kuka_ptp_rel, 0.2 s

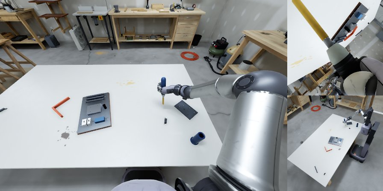R joints 126 26 6 93 -95 48 -58, 614 -122 939, 93 28 -24, -33 92 -21, 0, tips 14 55 98, 18 60 105, 4 32 102, -10 43 100. Torso joints 737. Base. Head 0 50. Camera 129 -2 1406, 65 0 -76, 0 -100 0

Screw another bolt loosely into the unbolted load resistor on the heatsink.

PTP_REL {A1 4.00, A2 2.38, A3 -5.36, A4 4.06, A5 -2.40, A6 -1.54, A7 0.47}
SET_ring({ring_x 0.0, ring_y 1.4, ring_z 0.1})
SET_torso({t1 0.9})
